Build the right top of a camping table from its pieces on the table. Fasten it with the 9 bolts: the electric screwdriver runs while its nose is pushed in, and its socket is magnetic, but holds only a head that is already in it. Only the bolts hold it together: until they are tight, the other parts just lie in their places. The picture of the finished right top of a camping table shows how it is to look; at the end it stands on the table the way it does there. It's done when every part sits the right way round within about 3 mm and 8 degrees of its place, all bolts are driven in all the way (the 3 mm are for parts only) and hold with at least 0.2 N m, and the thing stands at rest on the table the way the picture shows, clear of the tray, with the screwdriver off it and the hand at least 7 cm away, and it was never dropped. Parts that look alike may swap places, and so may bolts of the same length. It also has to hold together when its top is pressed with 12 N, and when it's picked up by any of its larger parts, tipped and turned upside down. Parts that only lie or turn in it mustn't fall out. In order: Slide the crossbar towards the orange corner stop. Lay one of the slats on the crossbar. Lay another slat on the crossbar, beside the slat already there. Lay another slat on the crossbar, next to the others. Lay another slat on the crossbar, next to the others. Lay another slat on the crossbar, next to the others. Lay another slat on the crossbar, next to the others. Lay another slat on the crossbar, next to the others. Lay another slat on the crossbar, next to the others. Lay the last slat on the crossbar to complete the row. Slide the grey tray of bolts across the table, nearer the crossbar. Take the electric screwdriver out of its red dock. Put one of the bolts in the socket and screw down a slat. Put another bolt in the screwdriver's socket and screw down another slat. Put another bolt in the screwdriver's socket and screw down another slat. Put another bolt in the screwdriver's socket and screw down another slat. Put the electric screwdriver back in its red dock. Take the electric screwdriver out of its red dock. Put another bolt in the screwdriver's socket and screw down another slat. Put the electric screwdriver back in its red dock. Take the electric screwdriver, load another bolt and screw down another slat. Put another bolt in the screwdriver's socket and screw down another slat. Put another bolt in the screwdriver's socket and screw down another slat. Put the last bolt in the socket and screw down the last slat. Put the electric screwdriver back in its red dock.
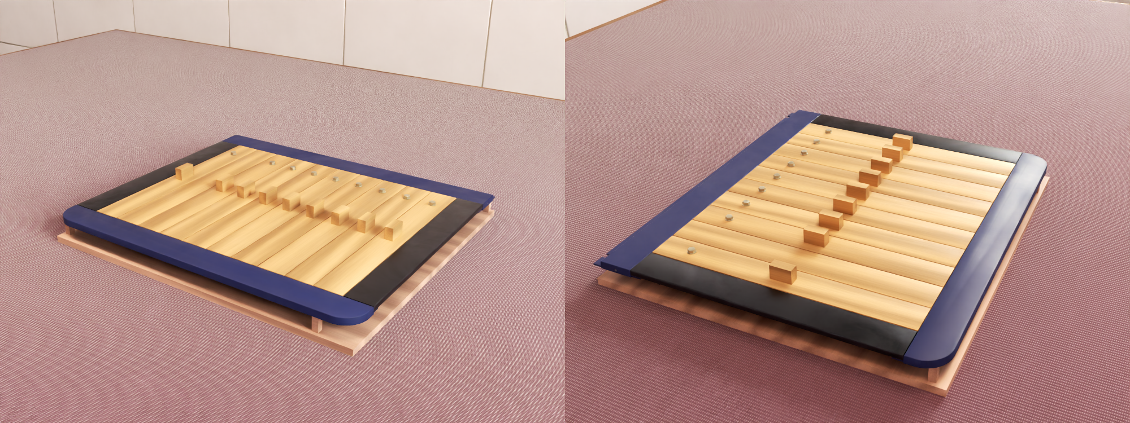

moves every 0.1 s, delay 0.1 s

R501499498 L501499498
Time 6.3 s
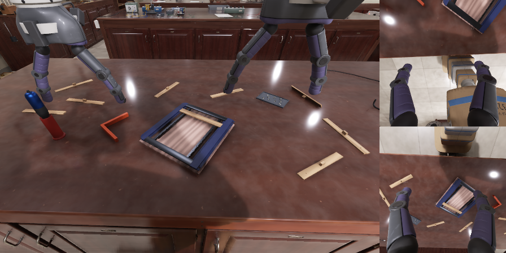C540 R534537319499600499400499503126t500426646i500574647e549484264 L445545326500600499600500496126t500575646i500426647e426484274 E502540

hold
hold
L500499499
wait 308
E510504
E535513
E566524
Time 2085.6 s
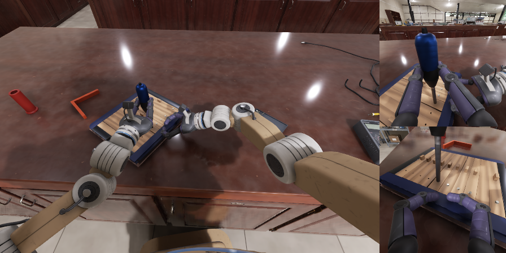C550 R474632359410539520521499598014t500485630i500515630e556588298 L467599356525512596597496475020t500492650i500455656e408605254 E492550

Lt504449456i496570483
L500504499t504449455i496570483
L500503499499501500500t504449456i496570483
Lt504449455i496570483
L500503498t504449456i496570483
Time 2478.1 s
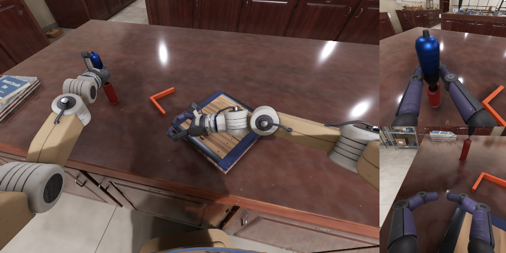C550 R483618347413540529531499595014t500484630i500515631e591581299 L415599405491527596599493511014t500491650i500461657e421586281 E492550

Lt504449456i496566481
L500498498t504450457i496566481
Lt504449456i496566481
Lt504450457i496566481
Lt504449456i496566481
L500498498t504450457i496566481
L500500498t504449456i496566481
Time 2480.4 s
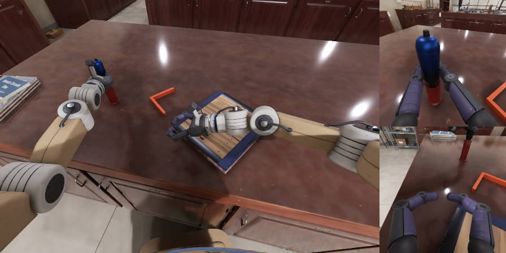C550 R483618347413540529531499595014t500484630i500515631e591581299 L415604405491527596599494511014t500491650i500461657e422586282 E492550

Lt504450458i496566482
Lt504450457i496566481
Lt504450458i496567481
Lt504450457i496567481
Lt504450458i496566481
L501498498t504450456i496566481
Lt504450458i496566481
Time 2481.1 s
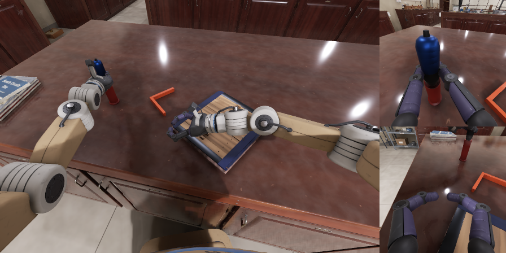C550 R483618347413540529531499595014t500484630i500515631e591581299 L415604405491527596599494511015t500491650i500461657e422586282 E492550

Lt504450456i496566481
Lt504450458i496566481
Lt504450457i496566481
Lt504450458i496566481
Lt504450457i496566481
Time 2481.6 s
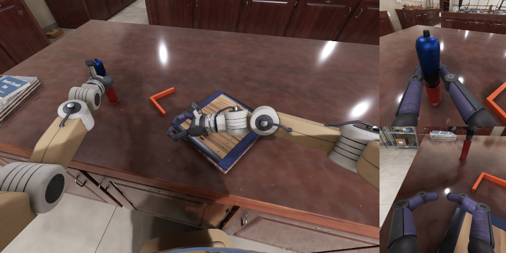C550 R483618347413540529531499595014t500484630i500515631e591581299 L415604405491527596599494511014t500492650i500461657e422586282 E492550

Lt504450458i496566481
Lt504450457i496566482
Lt504450458i496566482
Lt504450456i496566482
Lt504450458i496566481
Lt504450457i496567481
Lt504451458i496567481
Lt504450457i496567481
Lt504450458i496567481
Lt505450457i496567481
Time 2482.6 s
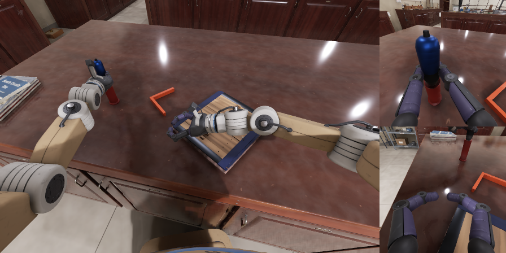C550 R483618347413540529531499595014t500484630i500515631e591581299 L415604405491527596599494511014t500491650i500460657e422586282 E492550

Lt504450458i496566481
Lt505450457i496566481
Lt504450458i496566481
Lt505450457i496566481
Lt504450458i496566481
Lt505450457i496566481
Lt504450458i496566481
Lt505450456i496566482
Lt504450458i496566482
Lt505450456i496566482
Lt504450458i496567482
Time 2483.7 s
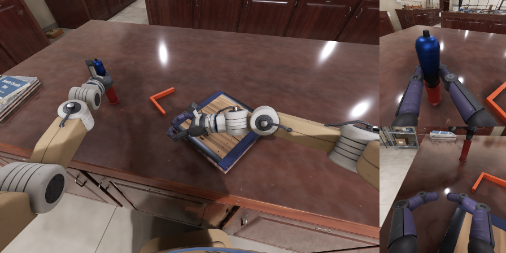C550 R483618347413540529531499595014t500484630i500515631e591581299 L415604405491527596599494511015t500491650i500460657e422586282 E492550

Lt505450457i496567481
Lt500476486i500521500
Lt500501500i500506501
Lt500535507i500488497
Lt500567503i500478493
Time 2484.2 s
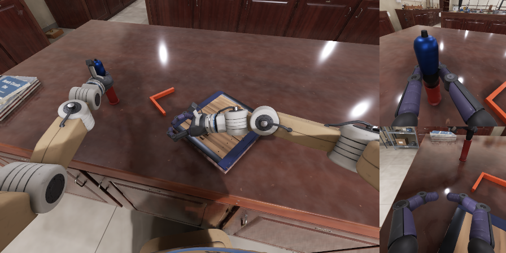C550 R483618347413540529531499595014t500484630i500515631e590581299 L415604405491527596599494511022t500494651i500455657e422586282 E492550

Lt500570496i500472491
Lt500544492
Li500488495
Lt500511495
hold
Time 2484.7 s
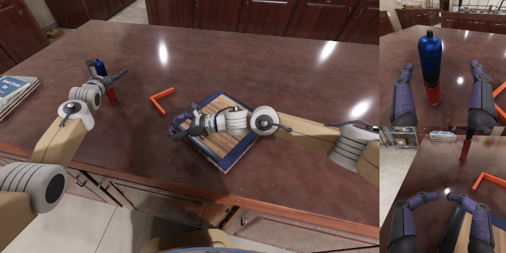C550 R483618347413540529531499595014t500484630i500515631e590581299 L415604405491527596599494511124t500568649i500428648e422586282 E492550

hold
hold
hold
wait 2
L500498498501500500500
L501500497503500502500
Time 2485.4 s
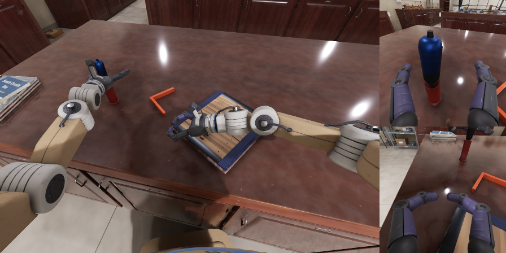C550 R483618347413540529531499595014t500484630i500515631e590581299 L415604405491527596599494511126t500575646i500426647e422586282 E492550

L501501496505500503500t500494500i500505500
L502502495507499504500
L502503495508499504500i500504500
L502502495508500504500t500497501i500505501
L501502496507500504500t500491503i500514504
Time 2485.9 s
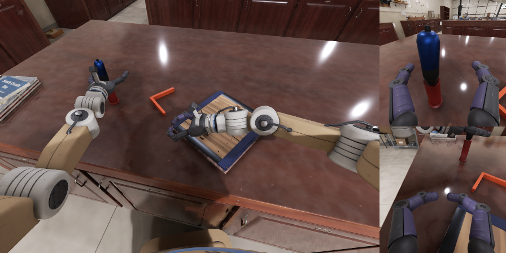C550 R483618347413540529531499595014t500484630i500515631e590581299 L416606404489516598599498511121t500569646i500431647e423588280 E492550

Lt500485503i500523504
Lt500488502i500518503
Lt500508497i500489496
Lt500513497i500482496
hold
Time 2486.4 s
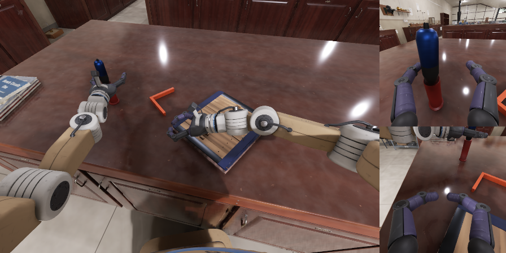C550 R483618347413540529531499595014t500484630i500515631e590581299 L416606404489511599599501511102t500562648i500443649e424589280 E492550

Li500493498
hold
hold
Lt500499501i500501500
Lt500481507i500510504
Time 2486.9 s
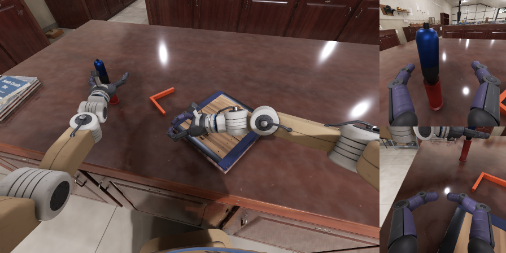C550 R483618347413540529531499595014t500484630i500515631e590581299 L416606404489511599599500511120t500569646i500432647e424589280 E492550

Lt500451509i500534509
Lt500426500i500547508
Lt500415478i500544505
Lt500441477i500533501
L503498498t500458476i500533499
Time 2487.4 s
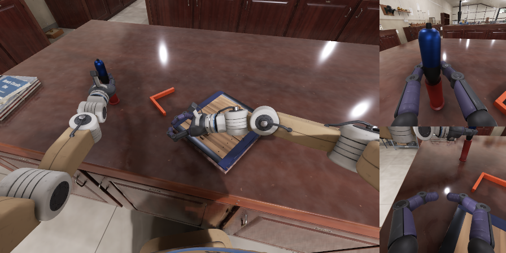C550 R483618347413540529531499595014t500484630i500515631e591581299 L416606404489511599599500511028t500495651i500451656e424589280 E492550

Li500541500
Lt500462476i500547499
Lt500460472i500553499
Lt500458470i500558498
Lt500454464i500565494
Lt500452463i500567494
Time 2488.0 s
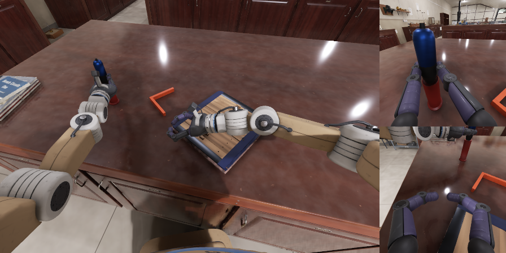C550 R483618347413539529531499595014t500484630i500515631e590581299 L416606404489511599599500511029t500492650i500446655e424589279 E492550

Lt500451461i500570491
Lt500451460i500571490
Lt500449458i500573488
Lt500450459i500573487
L498496498t500448455
L499493498t500448456i500573487
L499488497t500447454i500574485
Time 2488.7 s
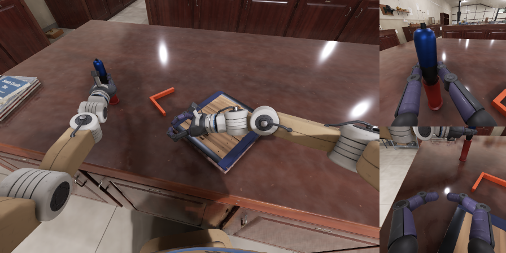C550 R483618347413540529531499595014t500484630i500515631e590581299 L416606403489511599599500511027t500493651i500450656e423589279 E492550

L499481497i500574486
L500473498t500447453i500575484
L501467498
L501463498t500446451i500576483
L500462498t500447452
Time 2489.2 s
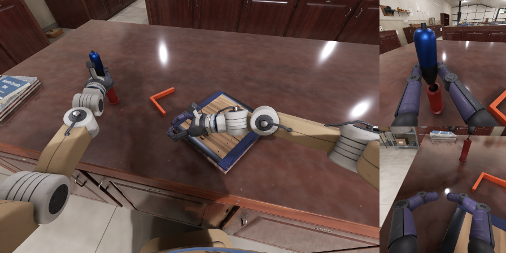C550 R483618347413540529531499595014t500484630i500515631e591581299 L416597403489511599599500511026t500493651i500450656e423590278 E492550

L500460498t500446449i500576483
L500461498t500446450e495490507
L500464499t500446449
L500470499t500446450
L501479499t500446449
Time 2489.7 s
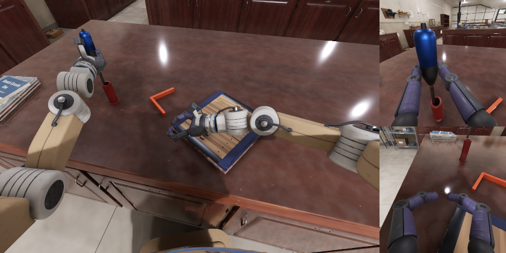C550 R483619347413540529531499595014t500484630i500515631e591581299 L416577403489511599599500511026t500493651i500450656e421587280 E492550

L501486499t500446450
Lt500446449
Lt500446450
Lt500446449
Lt500446450
Lt500446449
Lt500446450
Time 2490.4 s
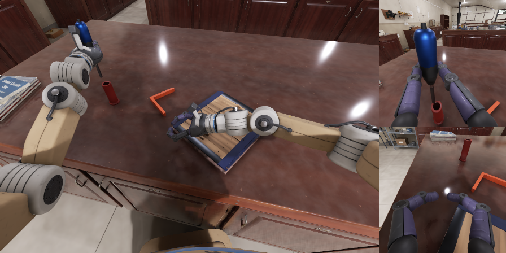C550 R483619347413540529531499595014t500484630i500515631e591581299 L416573403489511599599500511026t500493651i500450656e421586281 E492550

Lt500446449
Lt500446450
Lt500446449
L500497498t500446450
Lt500446449
Lt500446450
Lt500446449
Lt500446450
Lt500446449
Lt500446450
Lt500446449
Lt500446450
Lt500446449
Lt500446450
Lt500446449
Lt500446450
Lt500446449
Lt500446450
Lt500446449
Lt500446450
Lt500446449
Lt500446450
Lt500446449
Lt500446450
Lt500446449
Lt500446450
Lt500446449
Lt500446450
Lt500446449
Lt500446450
Lt500446449
Lt500446450
Lt500446449
Lt500446450
Lt500446449
Lt500446450
Lt500446449
Lt500446450
Lt500446449
Lt500446450
Lt500446449
Lt500446450
Lt500446449
Lt500446450
Lt500446449
Lt500446450
Lt500446449
Lt500446450
Lt500446449
Lt500446450
Lt500446449
Lt500446450
Lt500446449
Lt500446450
Lt500446449
Lt500446450
Lt500446449
Lt500446450
Lt500446449
Lt500446450
L501497497t500446449
L503497496500501500500t500446450
L506495495500502500500t500446449
L508494494500502500500t500446450
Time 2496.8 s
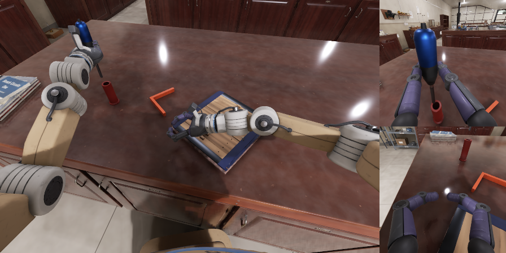C550 R483619347413540529531499595014t500484630i500515631e591581299 L417572402490511599600500510026t500493651i500450656e421587281 E492550

L512492492500503500500t500446449
L517490489500505500500t500446450
L521487486500506500500t500446449
L525486484500507500500t500446450
L528485483501507500500t500446449e502505497
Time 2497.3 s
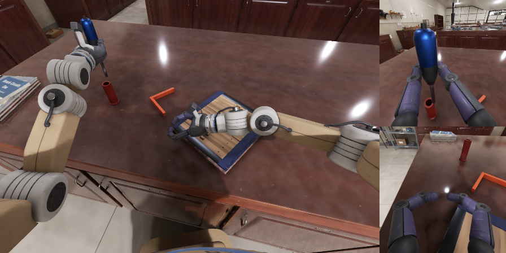C550 R483619347413540529531499595014t500484630i500515631e591581299 L427568397499511599600499501026t500493651i500450656e422590278 E492550

L528485483500508500500t500446450
L530484482500508500500t500446449
L532483481500509500500t500446450
L533483481500509499500t500446449
L533483481500509499500t500446450
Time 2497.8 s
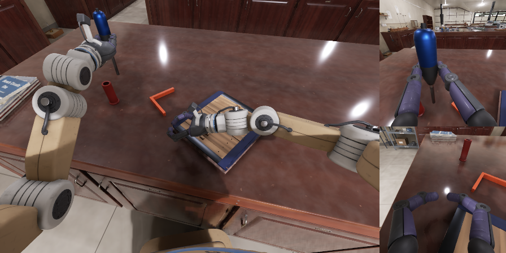C550 R483618347413539529531499595014t500484630i500515631e591581299 L441561389512511599599499488026t500493651i500450656e424592276 E492550

L532483482500509500500t500446449
L530483483500509500500t500446450
L531483482501509500500t500446449e509497503
L531483481501509499500t500446450
L532483481500509499500t500446449
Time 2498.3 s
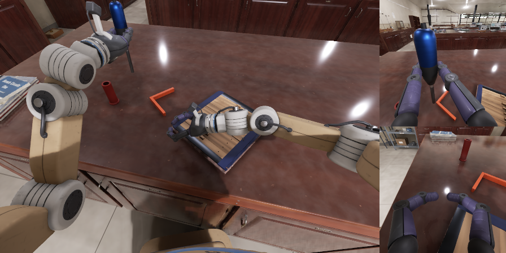C550 R483618347413540529531499595014t500484630i500515631e590581299 L460553378528511595596497472026t500493651i500450656e431592276 E492550

L530484482500508500500t500446450
L530484482500508500500t500446449
L529485483500508500500t500446450e506492506
L525485485500508499500t500446449e496491509
L522487487500507500500t500446450e493490509
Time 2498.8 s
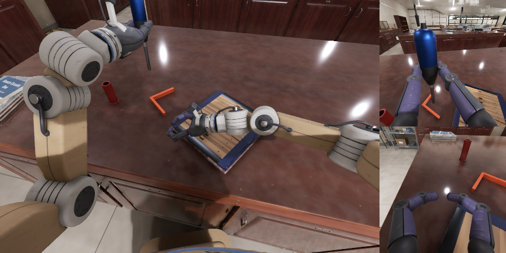C550 R483618348413539529531499595014t500484630i500515631e590581299 L473546371540511591592497460026t500493651i500450656e437591278 E492550

L518489489500506500500t500446449
L514492491500504500500t500446450
L510494493500503500500t500446449e502497503
L507494495500502500500t500446450
L503496497t500446449
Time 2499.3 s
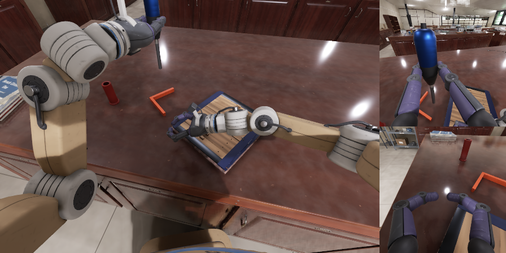C550 R483619347413539529531499595014t500484630i500515631e590581299 L482543367547511588588496453026t500492651i500450656e437587280 E492550

Lt500446450
Lt500446449
Lt500446450
Lt500446449
Lt500446450
Lt500446449
R499498500501500500500 Lt500446450
R499496503503499500500 Lt500446449
R497494507507499500500 Lt500446450
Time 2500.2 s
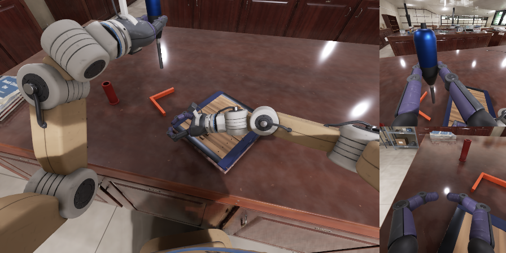C550 R483618348413539529531498595014t500484630i500515631e590581299 L482542366548511587588496453025t500492651i500451656e437587281 E492550

R495490514513498499500 Lt500446449
R494486520520497498500 Lt500446450
R493482526525496498500 Lt500446449
R493481529528496498500 Lt500446450
R494479530531496497500 Lt500446449
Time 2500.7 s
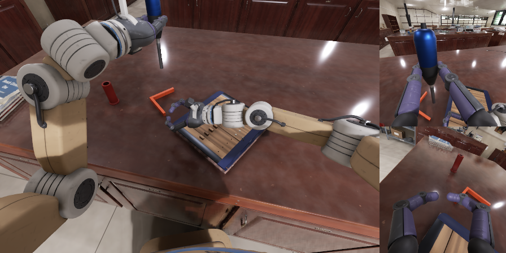C550 R480612358412531535525468591014t500484630i500515631e587580302 L482542366547511587588496453025t500492651i500451656e437587281 E492550

R495479530532497496500 Lt500446450
R495477532535499495500e484490509 Lt500446449
R496478531535500494500 Lt500446450
R497478529535500493500 Lt500446449
R499479526533501492500 Lt500446450
